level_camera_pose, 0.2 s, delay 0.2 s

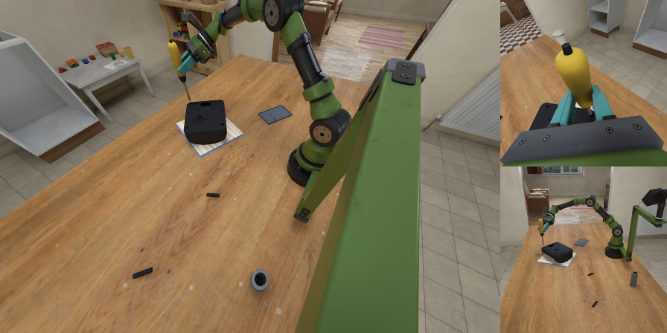R -268 301 689, -76 53 -37, -43 0 90, 33. Camera 537, 0 81 59, 100 0 0
R433575422424553463457500590033

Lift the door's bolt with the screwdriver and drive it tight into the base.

R433578423424553463457500590001
